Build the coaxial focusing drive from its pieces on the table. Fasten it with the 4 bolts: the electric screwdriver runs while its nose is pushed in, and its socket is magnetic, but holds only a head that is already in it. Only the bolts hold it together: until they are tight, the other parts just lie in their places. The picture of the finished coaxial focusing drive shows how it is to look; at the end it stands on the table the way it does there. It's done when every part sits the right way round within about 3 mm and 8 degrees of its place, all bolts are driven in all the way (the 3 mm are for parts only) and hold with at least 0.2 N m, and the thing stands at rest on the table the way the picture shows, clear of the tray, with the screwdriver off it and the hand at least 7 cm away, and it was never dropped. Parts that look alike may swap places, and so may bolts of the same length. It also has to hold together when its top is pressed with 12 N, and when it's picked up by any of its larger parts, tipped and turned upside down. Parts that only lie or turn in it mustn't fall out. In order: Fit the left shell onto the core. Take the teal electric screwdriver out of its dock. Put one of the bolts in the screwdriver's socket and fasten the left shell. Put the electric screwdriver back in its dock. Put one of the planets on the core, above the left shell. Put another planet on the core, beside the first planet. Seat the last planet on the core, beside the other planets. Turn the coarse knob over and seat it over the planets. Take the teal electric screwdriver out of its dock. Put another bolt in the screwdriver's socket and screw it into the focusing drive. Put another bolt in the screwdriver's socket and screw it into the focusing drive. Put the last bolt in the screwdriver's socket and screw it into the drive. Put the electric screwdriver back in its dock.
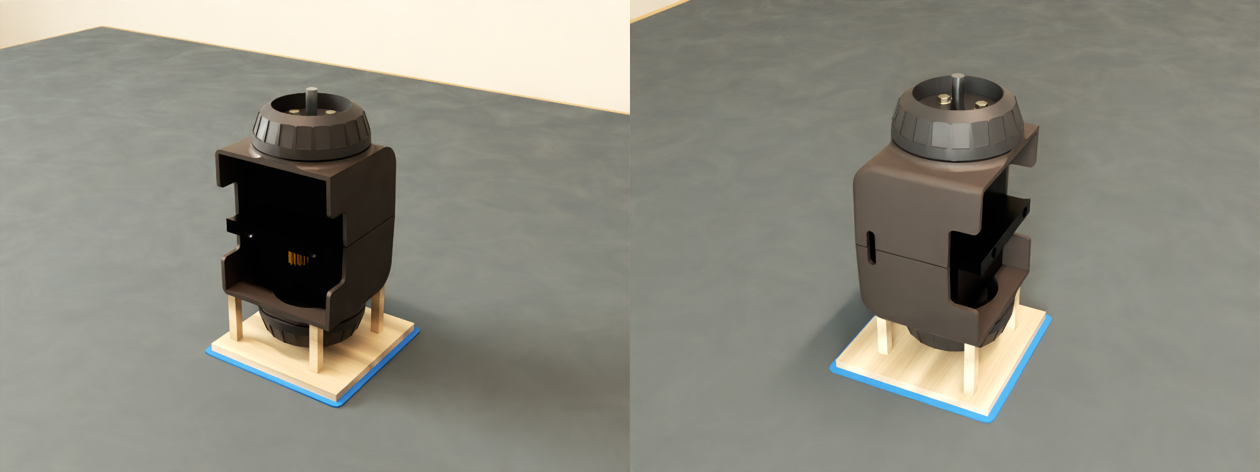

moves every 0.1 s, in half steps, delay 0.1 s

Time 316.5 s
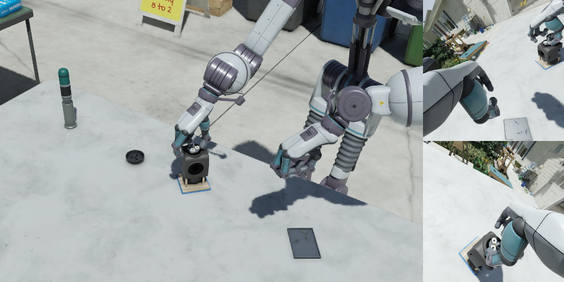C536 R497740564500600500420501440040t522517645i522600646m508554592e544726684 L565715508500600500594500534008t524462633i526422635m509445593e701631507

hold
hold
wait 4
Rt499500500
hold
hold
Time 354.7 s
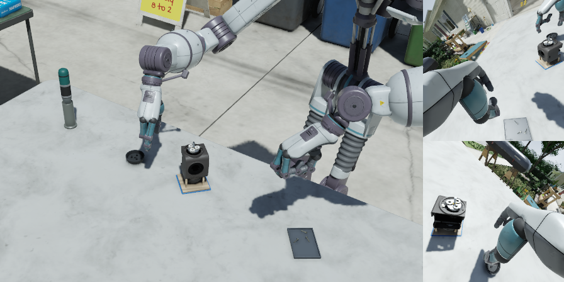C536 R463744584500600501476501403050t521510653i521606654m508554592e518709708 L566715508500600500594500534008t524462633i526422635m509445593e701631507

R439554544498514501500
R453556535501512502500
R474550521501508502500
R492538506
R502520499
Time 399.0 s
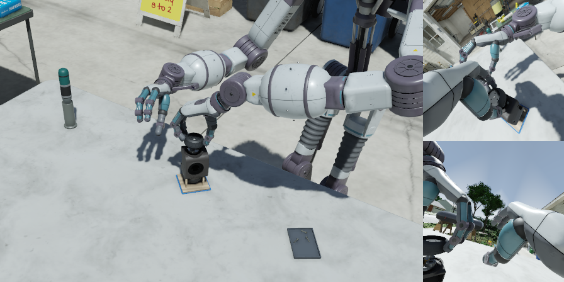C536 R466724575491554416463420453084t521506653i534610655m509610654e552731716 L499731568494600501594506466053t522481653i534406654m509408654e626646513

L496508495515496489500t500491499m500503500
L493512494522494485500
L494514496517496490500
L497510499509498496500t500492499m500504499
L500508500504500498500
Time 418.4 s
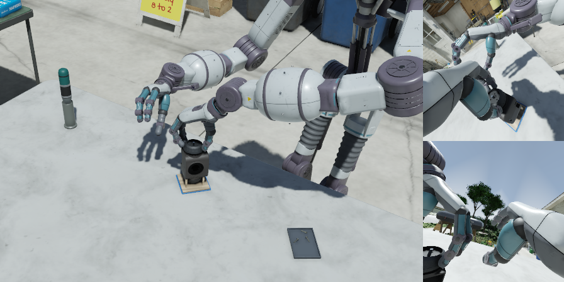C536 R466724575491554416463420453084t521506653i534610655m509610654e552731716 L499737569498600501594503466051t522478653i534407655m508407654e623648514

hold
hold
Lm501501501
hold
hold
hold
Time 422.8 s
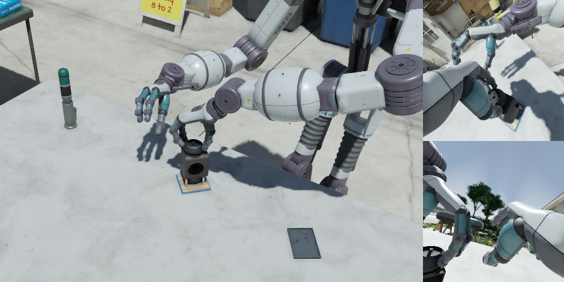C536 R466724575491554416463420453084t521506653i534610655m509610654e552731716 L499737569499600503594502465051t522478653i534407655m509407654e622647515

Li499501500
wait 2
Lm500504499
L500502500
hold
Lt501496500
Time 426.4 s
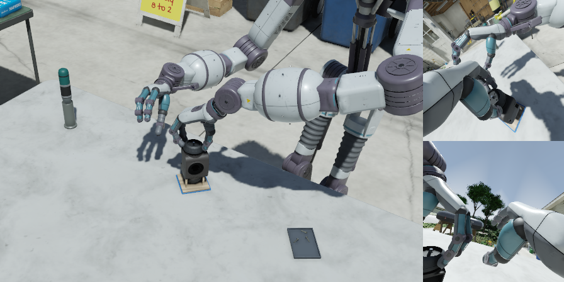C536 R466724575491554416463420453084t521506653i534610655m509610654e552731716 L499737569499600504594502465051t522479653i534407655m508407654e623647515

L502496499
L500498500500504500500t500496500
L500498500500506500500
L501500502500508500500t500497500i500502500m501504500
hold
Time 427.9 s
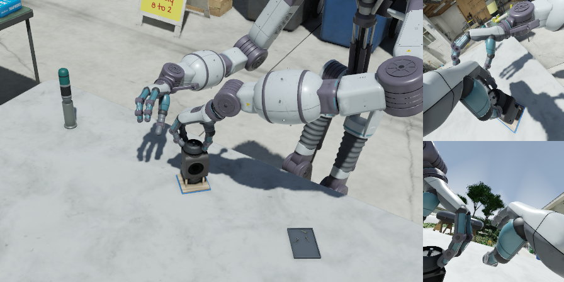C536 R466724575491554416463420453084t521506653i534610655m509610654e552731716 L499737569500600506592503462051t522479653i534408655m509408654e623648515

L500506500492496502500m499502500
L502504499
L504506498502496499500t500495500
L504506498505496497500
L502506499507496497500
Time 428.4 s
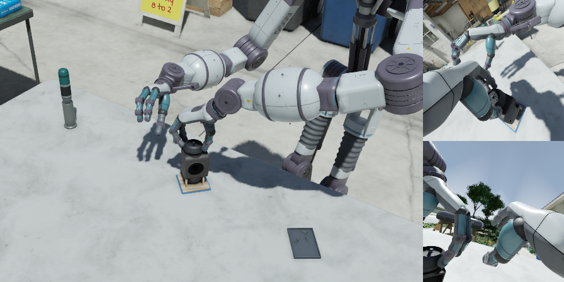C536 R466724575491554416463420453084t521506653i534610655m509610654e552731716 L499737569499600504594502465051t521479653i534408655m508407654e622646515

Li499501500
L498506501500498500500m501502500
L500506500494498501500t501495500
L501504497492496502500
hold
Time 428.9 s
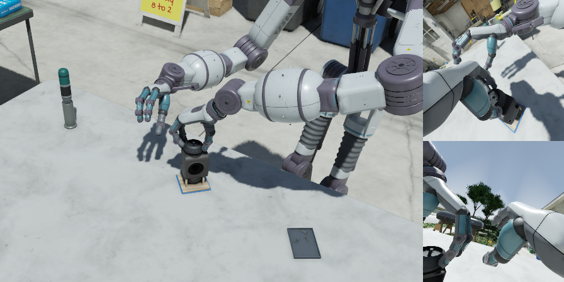C536 R466724575491554416463420453084t521506653i534610655m509610654e552731716 L499737569499600504594502467051t521479653i533407655m508407654e622647515

L501504497502496499500t501495500
L501504497505496497500i500501500
L500506500507496497500
Li501501499
L498506501500498500500
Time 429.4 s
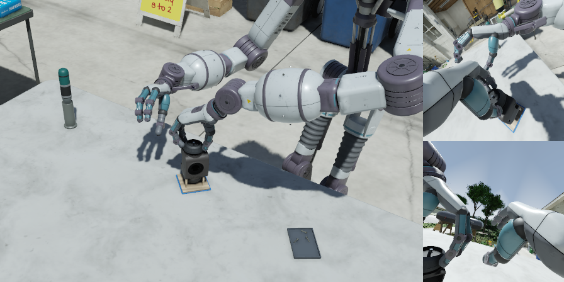C536 R466724575491554416463420453084t521506653i534610655m509610654e552731716 L499737569500600506595502469051t522479653i534407655m509407654e623647514

L499506498495498503500
L501504497492496502500
L501504497t500494499m499502500e497494499
L500506500502498499500i499502500
hold
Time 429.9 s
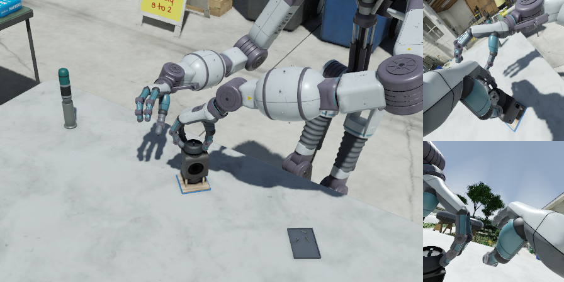C536 R466724575491554416463420453084t521506653i534610655m509610654e552731716 L499737569499600502596502471051t523478653i535407654m508407654e623647514

hold
L500504500502500499500
hold
Li500502500
hold
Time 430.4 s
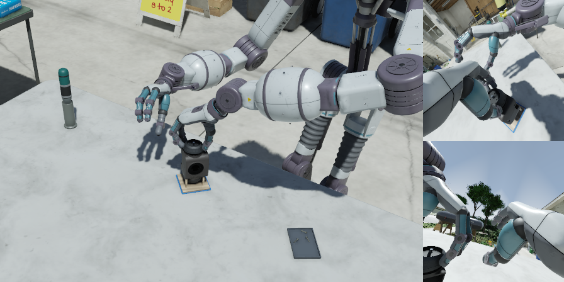C536 R466724575491554416463420453084t521506653i534610655m509610654e552731716 L499737569499600504596502471051t522479653i534407654m508407654e623646514

Li500502501m501503499
hold
hold
Li499502500
hold
Li499502499
Lt500494499
Li500502499
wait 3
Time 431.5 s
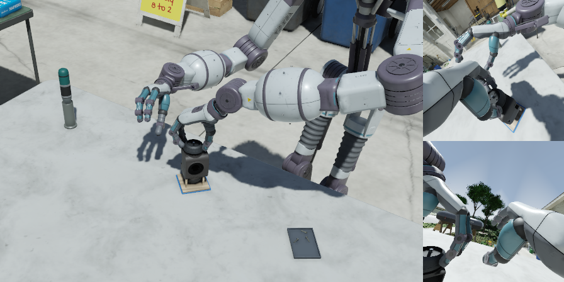C536 R466724575491554416463420453084t521506653i534610655m509610654e552731716 L499737569499600504596502471051t522479653i534407654m509407654e623646514

hold
hold
Lm499503500
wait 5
Lm501503499
Li500503500
hold
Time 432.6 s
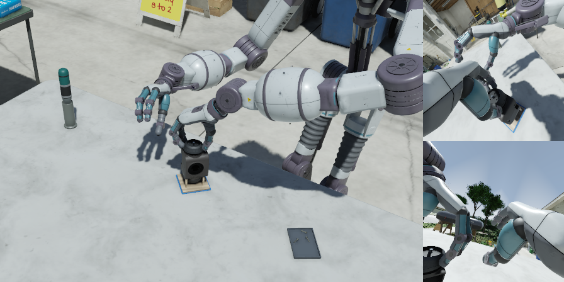C536 R466724575491554416463420453084t521506653i534610655m509610654e552731716 L499737569499600504596502471051t522479653i534407654m508407654e623646514

Lt501494500m500503500
hold
hold
hold
hold
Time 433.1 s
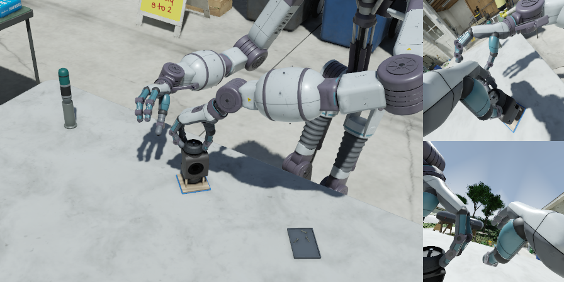C536 R466724575491554416463420453084t521506653i534610655m509610654e552731716 L499737569499600504596502471051t522479653i534407655m508407654e623646514

hold
hold
Lt501493499i499502500
hold
hold
Lt500493499
hold
hold
hold
hold
Li500503499
hold
Lm500504499
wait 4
Lt501493500
hold
hold
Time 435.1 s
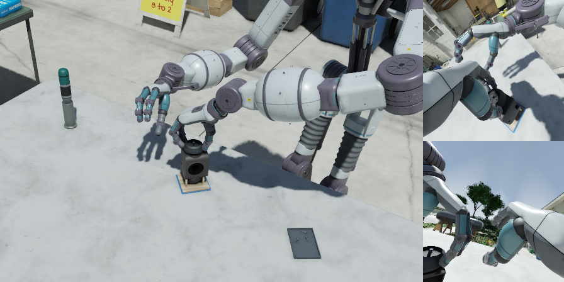C536 R466724575491554416463420453084t521506653i534610655m509610654e552731716 L499737569499600504596502471051t522479653i534407654m508407654e623646514

hold
Li500502500
Lt500493499
hold
Lm500503499
hold
L502502499
L501500497502500499500m500503500
L499498498
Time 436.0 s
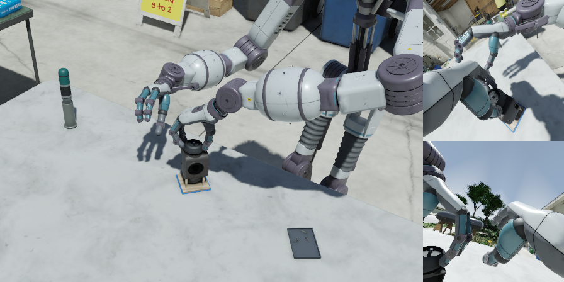C536 R466724575491554416463420453084t521506653i534610655m509610654e552731716 L499737569499600504596502471051t522478653i534407655m508407654e623646514

L500496500i499503500
L500498500502496499500
L500500500502494499500
L500502500500494500500m500504499
L500502500500494500500i500503500
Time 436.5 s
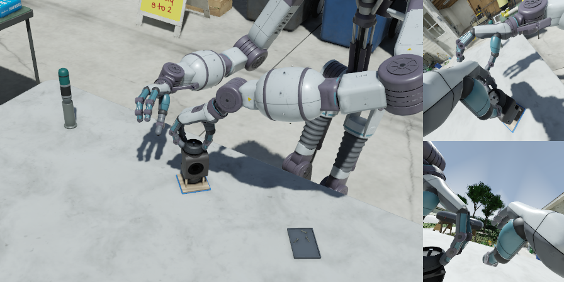C536 R466724575491554416463420453084t521506653i534610655m509610654e552731716 L499736569500600506596502474050t522477653i534407655m508407654e623646514

L501504502t500495499
L501506502500498500500
L501508502496500502500
L500508500495500503500t501496499
L500508500498500501500
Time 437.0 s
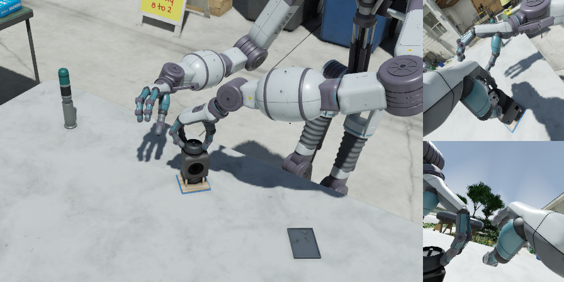C536 R466724575491554416463420453084t521506653i534610655m509610654e552731716 L499736569498600504597503476050t522478653i534408655m508407654e623647514

L500506500504500498500
L500506500505500497500i500502499
L500506500505502497500m500503500
L499506503t501495500
L496504502498504501500m500502500e492494502
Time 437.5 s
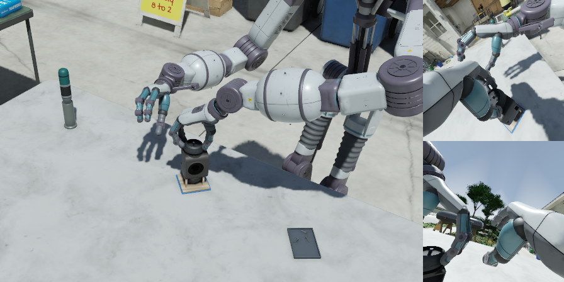C536 R466724575491554416463420453084t521506653i534610655m509610654e552731716 L498737569499600507597502476050t522478652i534408654m508408654e623647514

L498506501494504501500i499502500
L502506499494504501500i499501500
L504506498498502501500t500494500m501501500
L504506498504502500500
L502506499506502499500
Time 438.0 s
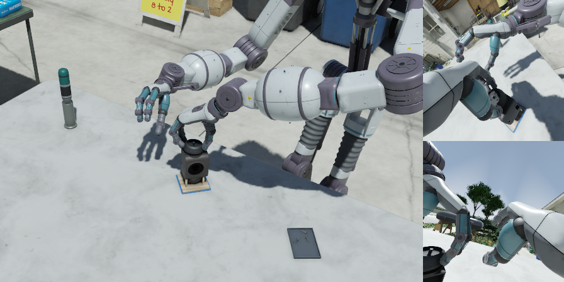C536 R466724575491554416463420453084t521506653i534610655m509610654e552731716 L499737569498600504596503473051t522478653i533407654m509407654e623646514

L498506501505504497500m500502500
L496506500t499496500i500499500m500501500
L496512502497504499500t499499500i500498500m500499500
L497514499494502501500t499500500
L501512497495502503500t500499500
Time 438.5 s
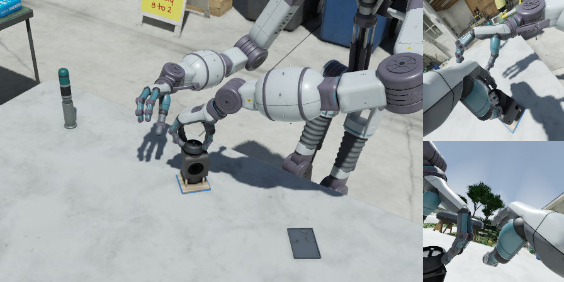C536 R466724575491554416463420453084t521506653i534610655m509610654e552731716 L498736569500600506595502470053t522480653i533407654m509406654e622646514

L503508496498502501500
L504506498503504501500t500496500i500501500
L501506502506504499500t500493500i500503500m500503500
L501506502508502498500
L499506503504502498500
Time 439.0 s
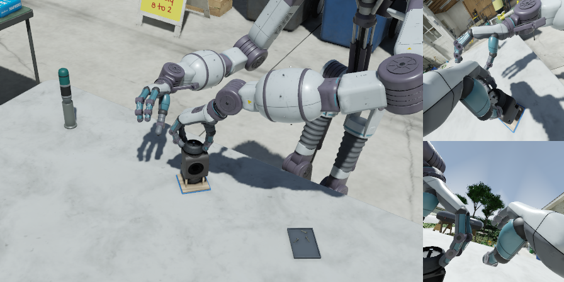C536 R466723575491554416463420453084t521506653i534610655m509610654e552731716 L499737569499600507595503468053t522479653i534407654m509406654e623646514

L498510501497504499500
L498512501494504501500t500496500i499500500
L500512500492504502500t500497500i500499500m500501500e496494500
L502512499498502501500t500498500
L500510500m500500501
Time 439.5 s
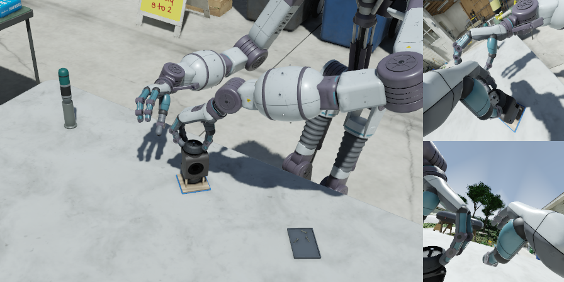C536 R466724575491554416463420453084t521506653i534610655m509610654e552731716 L499736569499600503594502466052t522479653i533407654m509406654e622645514

L499510498504500498500
Lm500501500
Lt500498500i500501500
hold
hold
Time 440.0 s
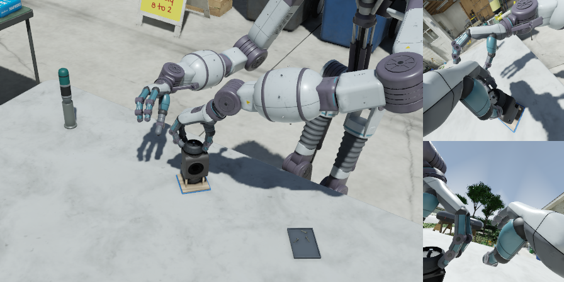C536 R466723575491554416463420453084t521506653i534610655m509610654e552731716 L499737569500600505594502466053t522480654i534407654m509406654e622645514

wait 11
Lt499498499
hold
Lt499497500
Lt499495500i500502500m500502500
Lt499493500
Lt500494500
Lt500496500
hold
Lt500497500i500501500m500501500
hold
Lt499498499
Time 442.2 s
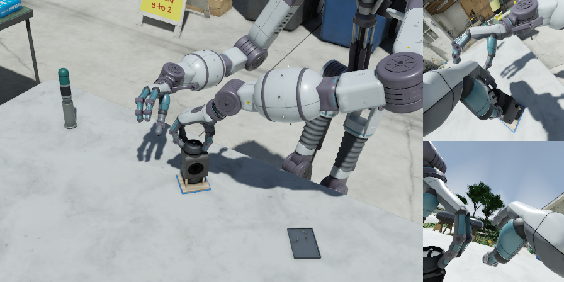C536 R466724575491554416463420453084t521506653i534610655m509610654e552731716 L499737569500600505594502466053t522480654i534407655m509406654e622645514

hold
hold
Lt500498500
Lt500497500
Lt500496500
hold
hold
hold
Lt500497500
hold
hold
Lt500498500
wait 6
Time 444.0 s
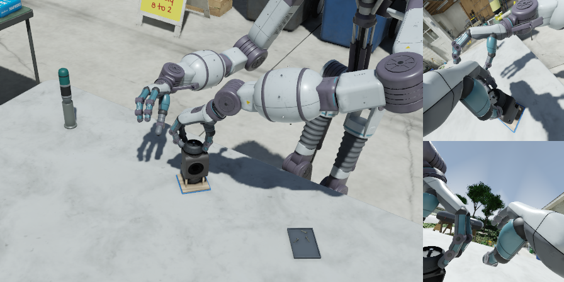C536 R466724575491554416463420453084t521506653i534610655m509610654e552731716 L499737569500600505594502466053t522480653i534407655m509406654e622645514

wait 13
L500502500502500499500
L500500500504500498500
L502498499504500498500
L499494498
L500494500502502499500
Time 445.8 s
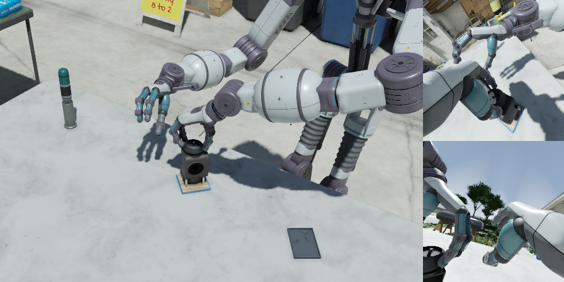C536 R466724575491554416463420453084t521506653i534610655m509610654e552731716 L499737569501600507594502466053t521480653i534407655m509405655e622645514

L500496500500504500500
L500500500500506500500
L500502500500508500500
L500504500500508500500
L502506499500504500500
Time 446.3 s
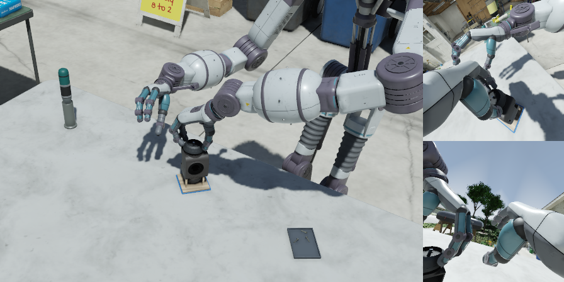C536 R466724575491554416463420453084t521506653i534610655m509610654e552731716 L499736569501600507592502461052t522479653i534407655m509406655e622646514

L502508499
L502508499496500502500
hold
L502506499502500499500
L502508499505498497500
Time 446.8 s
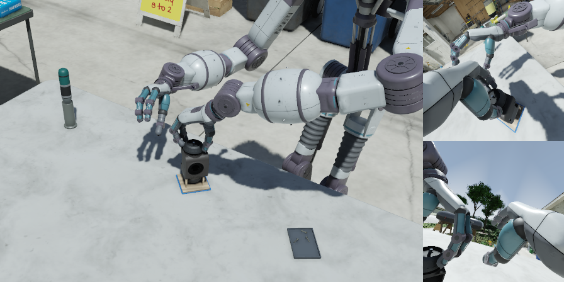C536 R466724575491554416463420453084t521506653i534610655m509610654e552731716 L499737569500600506592503460053t522480653i534407655m509406654e622646514

L500508500507498497500e499502503
L499506503504498498500
L498506501497498499500
L498506501494496501500
L499504498494496501500
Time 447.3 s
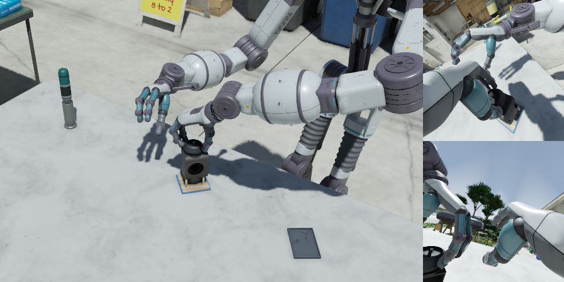C536 R466724575491554416463420453084t521506653i534610655m509610654e552731716 L499737569501600508592502462054t521480653i534407655m509406654e622646515

L502504499t500497500
L504504498502498499500t500496500
L504504498505496497500
L502504499508496498500
L500504500504498498500
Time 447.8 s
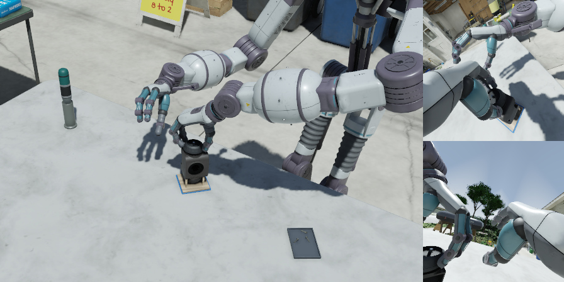C536 R466724575491554416463420453084t521506653i534610655m509610654e552731716 L499737569501600508593502465054t521480653i534406655m509405655e622645514

L498506501498498501500
L498504501494496501500t501498500
L500504500492496502500
L502504499
L504504498502498499500
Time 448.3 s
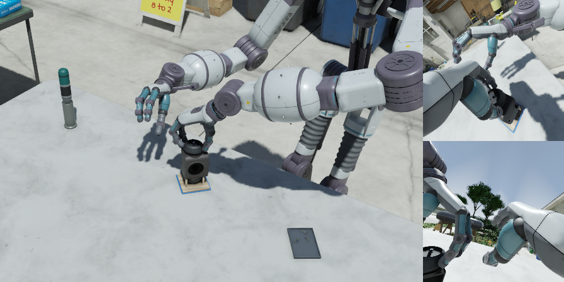C536 R466724575491554416463420453084t521506653i534610655m509610654e552731716 L499737569500600506594502467054t522480654i534407655m509405654e622644515

L504504498506496499500
L502506499508496498500t500497500
hold
L498506501499498498500
L498506501494496501500t501497500
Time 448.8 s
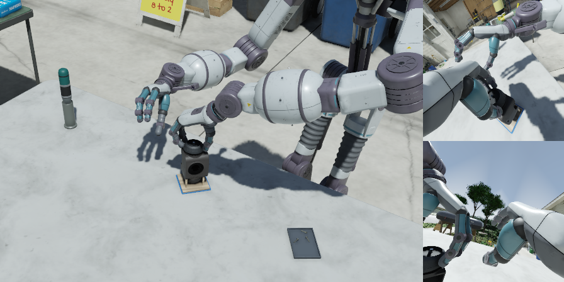C536 R466724575491554416463420453084t521506653i534610655m509610654e552731716 L499737569500600510595503469054t521480654i534406655m509405655e622645514

L499506498492496502500
Le497492499
L499506498502498499500
Li499501500
L499506498504500498500
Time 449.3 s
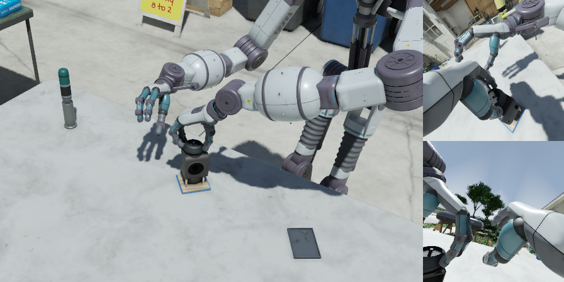C536 R466724575491554416463420453084t521506653i534610655m509610654e552731716 L499737569500600507596502471054t522481654i534407655m509405654e622644514

hold
hold
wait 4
Lt500495499
hold
Lm500502500
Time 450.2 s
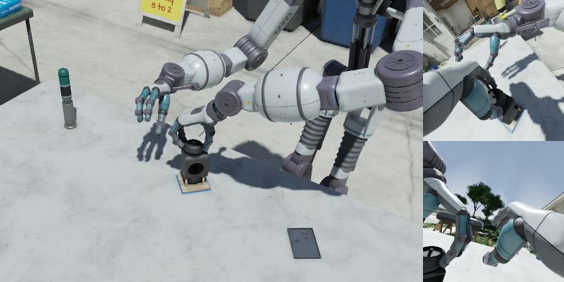C536 R466724575491554416463420453084t521506653i534610655m509610654e552731716 L499737569500600508596502471054t522481654i534407655m509405654e621644514

Lt500494500i500502500m500503500
L500504500i500503500
hold
Li500502499
Lt500495499m500502499
Li500501500
Lt499496499
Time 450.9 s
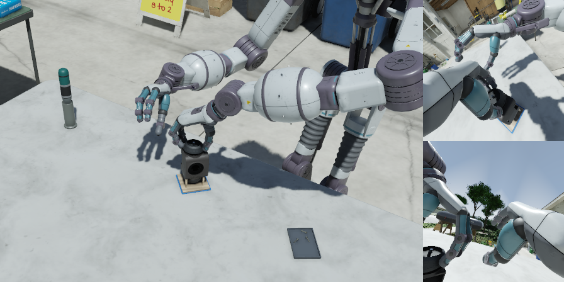C536 R466724575491554416463420453084t521506653i534610655m509610654e552731716 L499737569500600508596502471054t522481654i534407654m509405655e622644514

Lt500493500i500502500m500503500
Lt500492500i499503500
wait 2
Lt500494499i500502499
Lt500495500
Lt500496500i500501500m500502500
hold
Lt500495499
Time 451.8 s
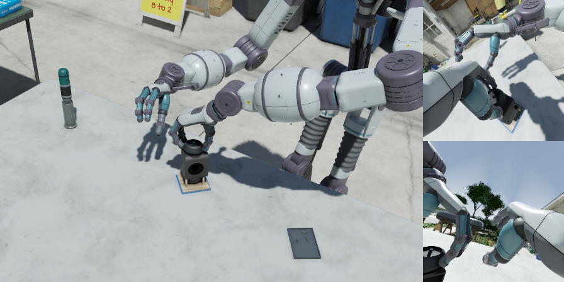C536 R466724575491554416463420453084t521506653i534610655m509610654e552731716 L499737569500600508596502471054t521481654i534407655m509405654e622644514

hold
hold
Lt500496500
Lt500495500
hold
hold
hold
hold
hold
Lt500496500
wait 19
L499502498502500499500
L497500499505500497500
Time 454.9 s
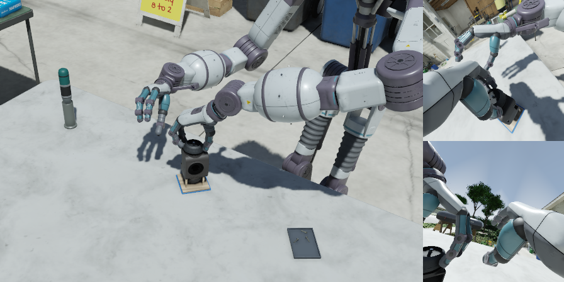C536 R466724575491554416463420453084t521506653i534610655m509610654e552731716 L499737569500600508596502471055t521481654i534407655m509405655e622644514

L497500499507500497500t500491499i500503499m500504499
L497498499507500497500t501489499i500504499m500505499
L500498500505500497500
L500498500504500498500
L500498500
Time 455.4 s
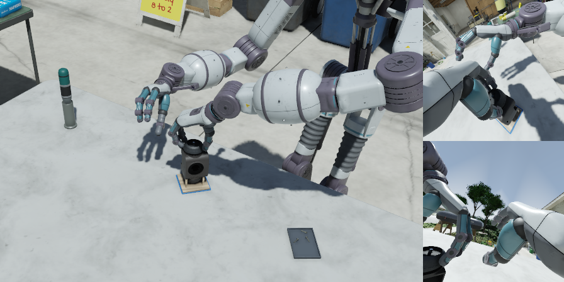C536 R466724574491554416463420453084t521506653i534610655m509610654e552731716 L498737569503599513596501471053t521480654i534408654m509406654e622645514

L500498500502500499500
hold
hold
hold
hold
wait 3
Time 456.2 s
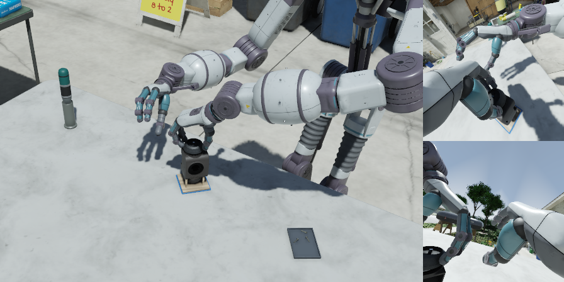C536 R466724575491554416463420453084t521506653i534610655m509610654e552731716 L499736569503599514596501471052t522479654i534408654m509406654e622645514

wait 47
L500500500497502504500
L500498500
L500494500i499503500
L500494500
L500494500
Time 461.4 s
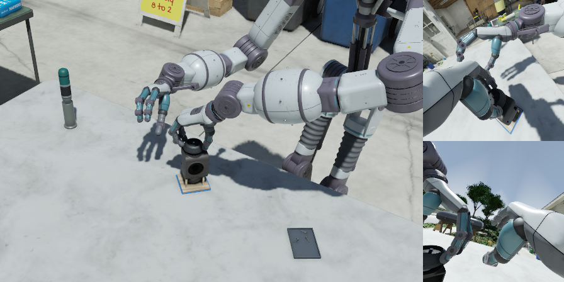C536 R466724575491554416463420453084t521506653i534610655m509610654e552731716 L499736569502599513595502470052t522479654i534407655m509406654e622645514

L500494500i500503500m500504499
L498494501t501491499i500504500m500505499
L498494501
hold
hold
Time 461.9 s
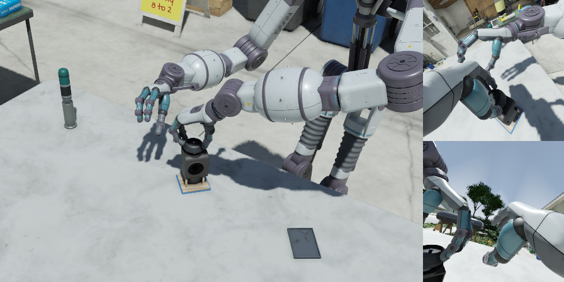C536 R466724575491554416463420453084t521506653i534610655m509610654e552731716 L499734569502599513595502470050t522478654i534409655m509407654e622644514

L500500500
hold
hold
hold
Lt500490498
hold
hold
Lt500491499
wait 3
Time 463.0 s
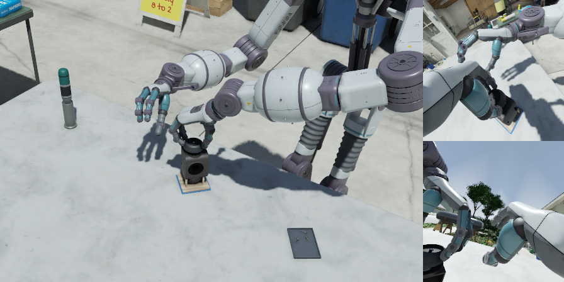C536 R466724575491554416463420453084t521506653i534610655m509610654e552731716 L499734569502599513595502470050t522478653i534409655m509407654e622644514

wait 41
L499502498502500499500
L497504499505500496500
L497506499
L498506501501500497500e492496502
L500506500i500503499
L498504501
